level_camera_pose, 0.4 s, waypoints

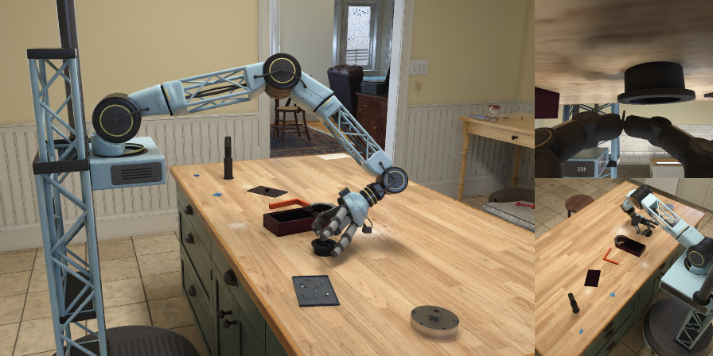R 147 551 1386, -82 52 -21, 21 -6 -98, 0, tips 0 -13 157, 30 113 166, 0 10 159, -30 113 167. Camera 1362, 0 26 96, 100 0 0
R537638597418552479521494402000t500500500i500500500m500500500r500500500

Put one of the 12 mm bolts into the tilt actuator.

R537640596418553479521494402000t500501500i500501499m500498499
